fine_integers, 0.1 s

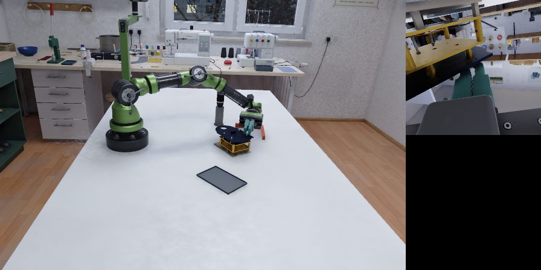R 481 -45 87, -32 -94 -10, 95 -32 -1, 6. Camera 222 -1189 571, 7 91 -41, 100 -5 4
48123,-4548,8749,15263,11034,-13893,604

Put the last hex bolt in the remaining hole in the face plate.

48152,-4410,8752,15281,11053,-13868,2404
